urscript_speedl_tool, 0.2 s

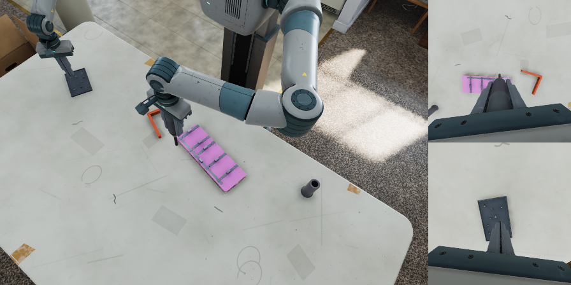R -624 997 879, 1 100 -2, -99 1 -14, 2. L -110 802 479, 0 100 1, -80 0 61, 37. Base. Camera 1056, 3 88 47, 100 -3 0

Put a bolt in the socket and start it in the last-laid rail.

speedl(in_tool([0.136, -0.127, -0.017, 0.26, 0.30, -0.26]), a=5) # right
rq_move(255) # right
speedl(in_tool([0.000, 0.000, 0.000, 0.00, 0.00, 0.00]), a=5) # left
rq_move(254) # left
set_base([0.000, 0.000, 0.00])
